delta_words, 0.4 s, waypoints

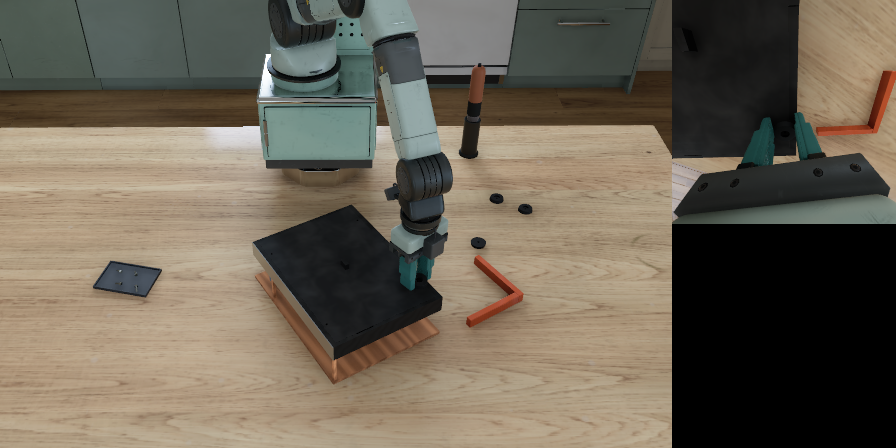R 135 926 956, 0 100 0, 77 0 63, 31. Camera 1033, -1 64 77, 100 1 0

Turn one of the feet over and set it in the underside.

R open 15
